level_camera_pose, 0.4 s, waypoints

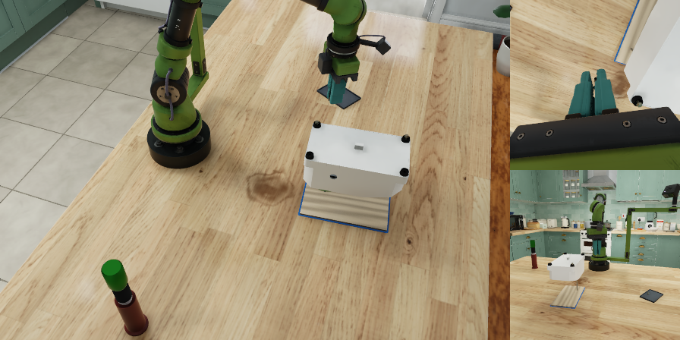R 187 680 852, 1 100 1, 22 1 -98, 8. Camera 904, 0 74 67, 100 0 0
R547670463501600501522501402008

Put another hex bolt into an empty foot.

R538659436470595505484500401006
